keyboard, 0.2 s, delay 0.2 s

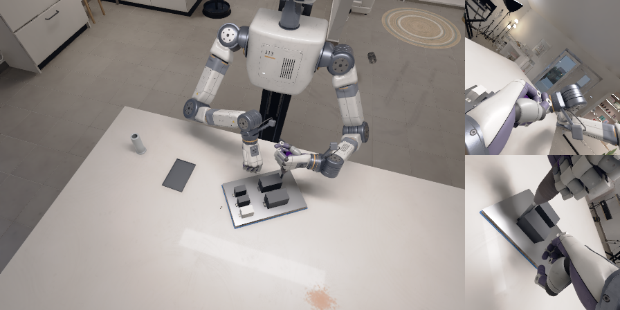R 92 938 583, -21 97 11, 39 19 -90, 4, tips 18 33 107, 18 61 108, 6 43 74, -10 40 66, -21 39 60. L 175 790 584, -69 1 72, 72 13 68, 0, tips 36 -65 102, 20 -37 69, 6 -35 70, -9 -30 67, -21 -28 66. Base. Camera 1784, 2 83 56, 100 -2 0

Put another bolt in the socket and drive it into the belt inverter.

R> x1 L> d2 w1
